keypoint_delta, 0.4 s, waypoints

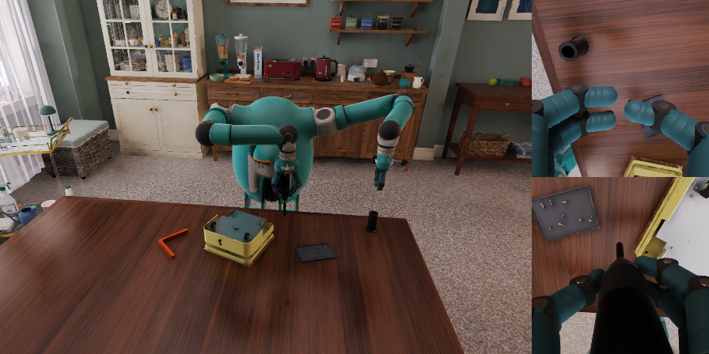R 80 666 1166, -1 100 -2, -100 -1 -3, 23, tips 0 -20 145, 12 20 146, -12 19 147. L 442 651 1185, 0 100 0, -26 0 -97, 6, tips 0 12 129, 12 -11 131, -12 -11 131. Base. Camera 922, 0 46 89, 100 -1 0

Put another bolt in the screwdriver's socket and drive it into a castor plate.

R411487540481500503511500505t500531484i500475489m500474489 L441567457507501500486500511t500499501i500500500m500500500 B500500500
